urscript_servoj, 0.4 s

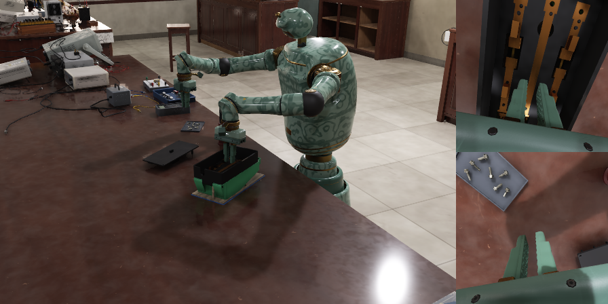R joints 88 33 -61 80 125 -136 -119, 596 -228 157, 0 1 -100, -52 86 1, 13. L joints 103 60 -96 96 118 -101 108, 539 360 109, 3 3 -100, 66 -75 0, 15. Torso joints 230. Base. Camera 990 2049 843, -24 -90 -37, -97 26 -1
servoj([1.5314, 0.5825, -1.0708, 1.3990, 2.1796, -2.3726, -2.0743]) # right
rq_move(225) # right
servoj([1.7973, 1.0469, -1.6688, 1.6699, 2.0628, -1.7627, 1.8926]) # left
rq_move(220) # left
set_torso([0.230])
set_base([0.000, 0.000, 0.0000])

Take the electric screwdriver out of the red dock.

servoj([1.5306, 0.5825, -1.0698, 1.3977, 2.1785, -2.3722, -2.0762]) # right
servoj([1.9084, 1.0081, -1.6577, 1.7157, 2.2042, -1.9090, 1.9315]) # left
